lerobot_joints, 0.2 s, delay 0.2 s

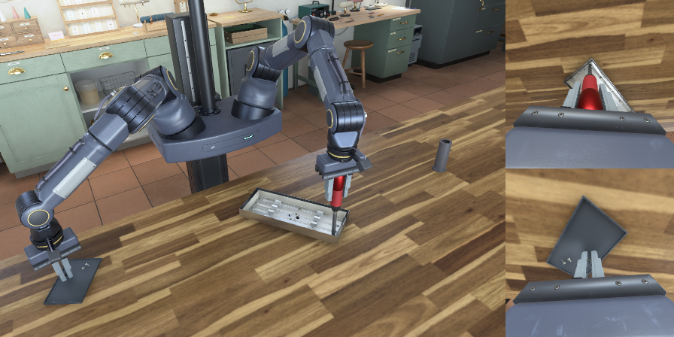R joints 18 72 -70 70 60 58 87, 396 -597 26, -5 -1 -100, 23 -97 0, 6. L joints -11 65 1 52 -21 71 11, 624 94 162, -5 0 -100, -17 -99 0, 35. Torso joints 561. Base. Camera 1233 -435 742, -76 37 -53, 46 89 -6
{"right_j1.pos": 18.1, "right_j2.pos": 72.3, "right_j3.pos": -70.0, "right_j4.pos": 70.2, "right_j5.pos": 59.8, "right_j6.pos": 58.3, "right_j7.pos": 86.8, "right_grip.pos": 5, "left_j1.pos": -10.8, "left_j2.pos": 65.5, "left_j3.pos": 0.6, "left_j4.pos": 52.3, "left_j5.pos": -21.2, "left_j6.pos": 70.5, "left_j7.pos": 10.7, "left_grip.pos": 32, "t1.pos": 561.4, "forward.pos": 0.0, "left.pos": 0.0, "turn_left.pos": 0.0}

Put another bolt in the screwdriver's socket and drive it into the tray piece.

{"right_j1.pos": 17.9, "right_j2.pos": 73.4, "right_j3.pos": -69.4, "right_j4.pos": 69.8, "right_j5.pos": 60.1, "right_j6.pos": 57.5, "right_j7.pos": 87.5, "right_grip.pos": 0, "left_j1.pos": -11.0, "left_j2.pos": 65.8, "left_j3.pos": 0.5, "left_j4.pos": 52.0, "left_j5.pos": -21.3, "left_j6.pos": 70.8, "left_j7.pos": 10.9, "left_grip.pos": 23, "t1.pos": 561.4, "forward.pos": 0.0, "left.pos": -0.2, "turn_left.pos": 0.0}
